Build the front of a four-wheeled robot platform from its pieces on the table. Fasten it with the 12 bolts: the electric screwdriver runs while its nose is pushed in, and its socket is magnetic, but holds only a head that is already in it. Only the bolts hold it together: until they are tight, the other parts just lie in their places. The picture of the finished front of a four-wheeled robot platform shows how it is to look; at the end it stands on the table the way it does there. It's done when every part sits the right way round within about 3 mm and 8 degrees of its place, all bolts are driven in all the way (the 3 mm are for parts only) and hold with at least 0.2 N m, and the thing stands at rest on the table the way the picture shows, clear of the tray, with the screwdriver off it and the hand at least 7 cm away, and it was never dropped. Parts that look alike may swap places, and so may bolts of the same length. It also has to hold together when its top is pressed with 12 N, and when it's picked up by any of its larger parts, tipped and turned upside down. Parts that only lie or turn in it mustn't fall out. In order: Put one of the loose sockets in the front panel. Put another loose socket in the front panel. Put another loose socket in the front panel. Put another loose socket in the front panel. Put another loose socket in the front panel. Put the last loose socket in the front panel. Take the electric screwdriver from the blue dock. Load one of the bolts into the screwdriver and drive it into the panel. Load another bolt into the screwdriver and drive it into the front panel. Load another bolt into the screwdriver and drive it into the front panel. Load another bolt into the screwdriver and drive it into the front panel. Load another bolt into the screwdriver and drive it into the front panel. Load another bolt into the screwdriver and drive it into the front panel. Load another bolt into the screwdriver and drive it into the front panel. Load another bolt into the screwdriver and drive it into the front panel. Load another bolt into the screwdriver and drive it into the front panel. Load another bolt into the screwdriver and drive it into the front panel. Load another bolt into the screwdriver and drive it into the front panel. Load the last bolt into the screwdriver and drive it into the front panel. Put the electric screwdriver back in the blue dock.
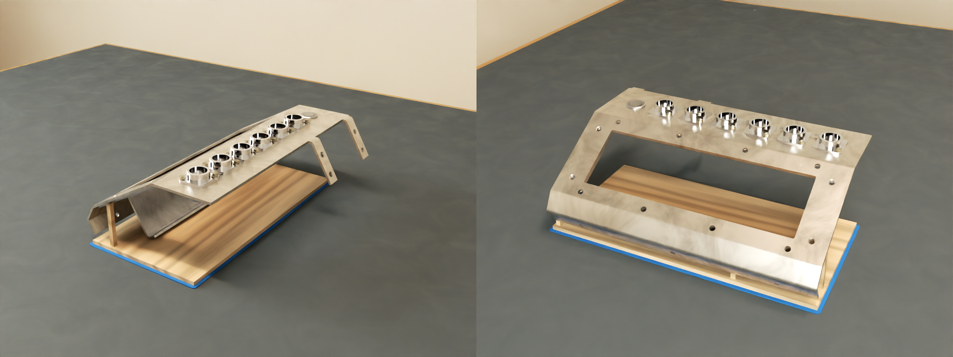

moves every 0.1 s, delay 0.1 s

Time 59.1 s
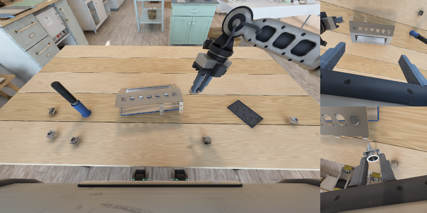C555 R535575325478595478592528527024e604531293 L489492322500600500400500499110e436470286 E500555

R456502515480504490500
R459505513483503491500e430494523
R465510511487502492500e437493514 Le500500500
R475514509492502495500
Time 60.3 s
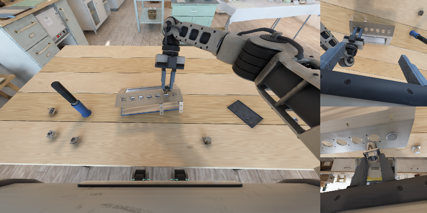C555 R509582334493583444598516511024e559532309 L489492322500600500400500499110e436470286 E500555

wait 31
R500501500
R501503500
R501505500
R501506500
R501506500
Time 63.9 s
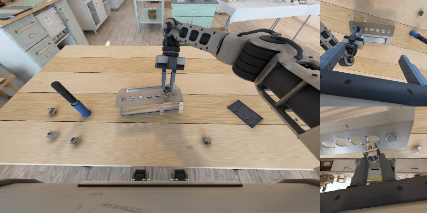C555 R509583334493582444598516511024e559532309 L489492322500600500400500499110e436470286 E500555

R501505500
R500504500
R500503500
R500503500
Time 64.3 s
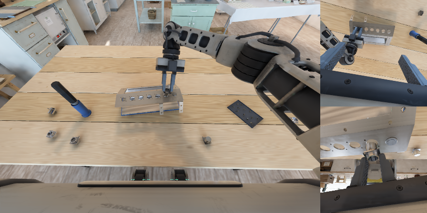C555 R509586334493582444598516511024e559533309 L489492322500600500400500499110e436470286 E500555

R500503500
R500502500
R501501500
R502501500
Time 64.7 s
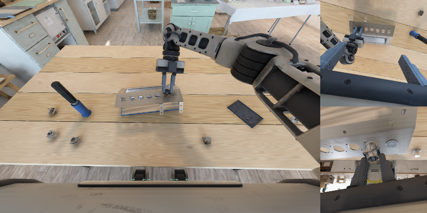C555 R509587334493582444598516511024e559534309 L489492322500600500400500499110e436470286 E500555

R502501500500500499500
R501502500500500496500
R499502500500500494500
R499504499501500493500
